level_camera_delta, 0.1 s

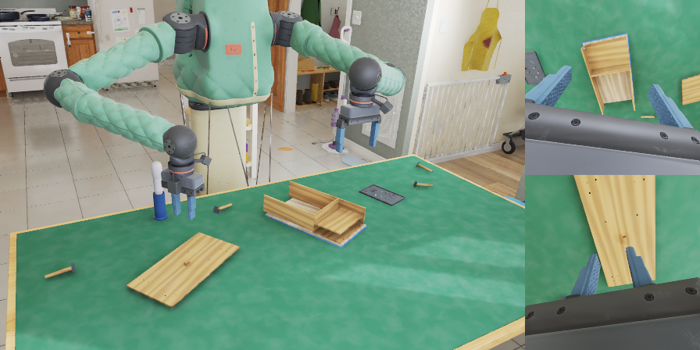R -203 606 1065, 0 100 0, 88 0 -48, 39. L 285 446 1201, 0 100 0, -89 0 -45, 110. Base. Camera 766, 1 42 91, 100 -2 0

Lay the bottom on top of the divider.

R501539479499502500496 L500500500500500500500 B500500500
